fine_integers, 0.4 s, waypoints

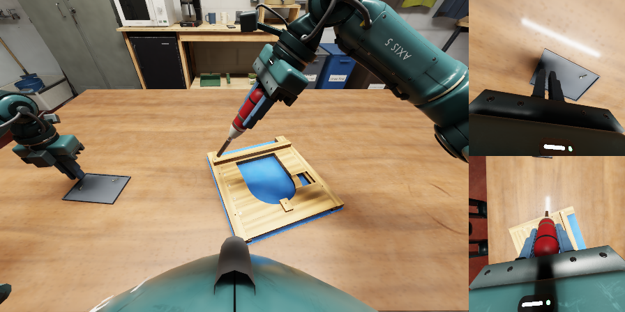R 430 -26 234, 0 51 -86, 97 19 11, 34. L 430 450 45, 0 0 -100, 13 -99 0, 8. Base. Head 0 44. Camera 112 0 425, 72 0 -69, 0 -100 0
42999,-2641,23420,-17134,-21515,-5794,3429,42979,44991,4545,-31308,-2029,-69,790,0,0,0,13,7671

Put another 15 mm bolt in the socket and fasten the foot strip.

42965,-2663,23515,-17130,-21505,-5813,30,41785,44895,1662,-31266,-2555,-70,1790,0,0,0,15,7671
